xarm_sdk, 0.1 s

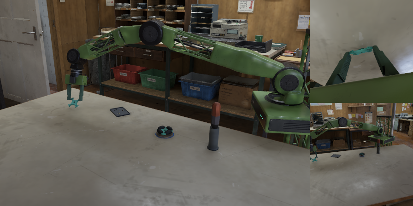R 1161 -45 48, 3 31 -95, -99 11 0, 62. Base. Camera 509 1395 599, 13 -93 -35, -99 -14 0
arm.set_servo_cartesian([1160.9, -44.6, 48.0, 179.9, 17.9, -96.4])
arm.set_gripper_position(509)
base.move(0.0, 0.0, 0.0)

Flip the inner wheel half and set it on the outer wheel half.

arm.set_servo_cartesian([1160.7, -43.4, 51.5, 179.6, 8.5, -96.5])
arm.set_gripper_position(439)
